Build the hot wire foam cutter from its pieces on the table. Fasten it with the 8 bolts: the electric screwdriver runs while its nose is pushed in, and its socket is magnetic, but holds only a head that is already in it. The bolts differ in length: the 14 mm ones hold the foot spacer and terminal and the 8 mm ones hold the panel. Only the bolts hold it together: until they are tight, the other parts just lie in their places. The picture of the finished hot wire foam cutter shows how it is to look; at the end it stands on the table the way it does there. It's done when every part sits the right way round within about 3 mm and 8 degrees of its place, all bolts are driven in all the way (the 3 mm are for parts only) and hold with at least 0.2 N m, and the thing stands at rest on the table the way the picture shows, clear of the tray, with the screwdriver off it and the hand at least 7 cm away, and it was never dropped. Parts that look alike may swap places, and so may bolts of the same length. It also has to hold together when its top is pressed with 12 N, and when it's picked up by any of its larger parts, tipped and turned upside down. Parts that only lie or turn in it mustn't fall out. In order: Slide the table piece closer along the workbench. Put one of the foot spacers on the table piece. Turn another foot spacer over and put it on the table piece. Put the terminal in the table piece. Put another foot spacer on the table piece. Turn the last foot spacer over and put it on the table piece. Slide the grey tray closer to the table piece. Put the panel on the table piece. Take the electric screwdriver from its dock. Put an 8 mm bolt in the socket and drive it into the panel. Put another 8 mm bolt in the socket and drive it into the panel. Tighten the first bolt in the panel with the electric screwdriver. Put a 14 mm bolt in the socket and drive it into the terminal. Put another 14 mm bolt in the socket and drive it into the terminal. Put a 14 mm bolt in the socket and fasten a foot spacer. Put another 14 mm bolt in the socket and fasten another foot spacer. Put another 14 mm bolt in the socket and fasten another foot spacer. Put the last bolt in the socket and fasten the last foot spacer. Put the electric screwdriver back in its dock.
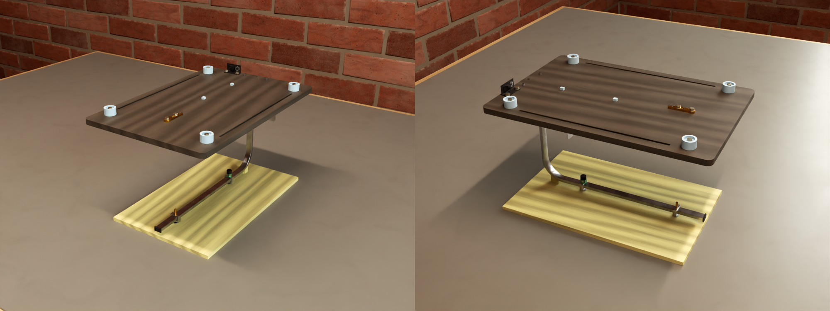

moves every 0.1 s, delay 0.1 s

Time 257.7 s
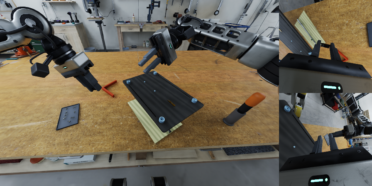C542 R502538323429546446447415497023e588524299 L460557319539592501414536536030e384521272 E498542

L549481498511523495500
L550481498511522495500e525490523
L549481498511522495500
L546481498511521495500
L536484498509517496500
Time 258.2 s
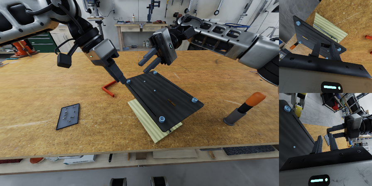C542 R502538323429546446447415497023e588524299 L486547318547588501440531574030e397516285 E498542

L525489498507512497500
L513494499504506498500
hold
hold
L500501500
hold
